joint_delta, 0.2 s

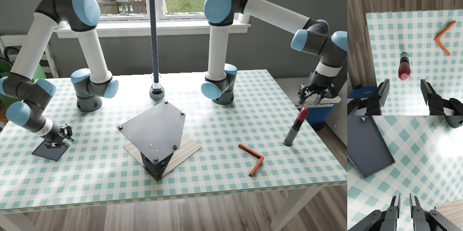R joints -24 5 119 103 84 112, 455 -424 866, -30 25 -92, -61 69 39, 18. L joints -47 -4 104 99 90 -49, 469 662 1040, -1 -1 -100, -4 -100 1, 60. Camera 1165 -8 1638, -74 7 -67, 9 100 1

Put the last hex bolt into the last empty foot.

R464468547561527552496 L501500500500501500500
